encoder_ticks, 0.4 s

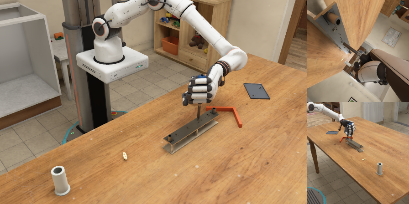R joints -15 53 71 151 -118 -106, 649 -94 169, -63 -76 -18, 78 -60 -18, 0, tips 49 92 145, 29 59 90, 8 55 92, -14 51 85, -32 49 81. Torso joints 448. Base. Camera 1228 -779 717, -60 58 -55, 69 73 1
1876,2649,2855,3770,707,846,0,49,92,145,29,59,90,8,55,92,-14,51,85,-32,49,81,448,0,0,2048

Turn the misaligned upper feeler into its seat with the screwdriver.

1874,2665,2840,3779,680,872,0,49,92,145,29,59,85,7,66,88,-15,62,80,-31,55,73,448,0,0,2048
